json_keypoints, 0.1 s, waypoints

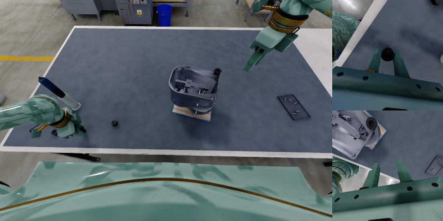R 472 -281 1051, 0 0 -100, 64 -77 0, 38. L 309 392 800, 0 0 -100, 88 48 0, 28. Base. Head 1 62. Camera 130 2 1354, 46 1 -89, 2 -100 0
{"right": {"points": [472.1, -281.1, 1170.8, 453.2, -258.9, 1050.8, 490.6, -303.5, 1050.7]}, "left": {"points": [309.1, 392.2, 919.9, 330.1, 403.6, 799.9, 287.7, 380.4, 800.0]}, "base": [0.0, 0.0, 0.000], "head": [0.020, 1.087]}

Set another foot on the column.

{"right": {"points": [473.1, -282.6, 1170.6, 453.7, -258.8, 1051.0, 491.4, -303.2, 1050.2]}, "left": {"points": [315.9, 374.4, 956.5, 325.0, 378.5, 836.5, 306.1, 369.9, 836.6]}}
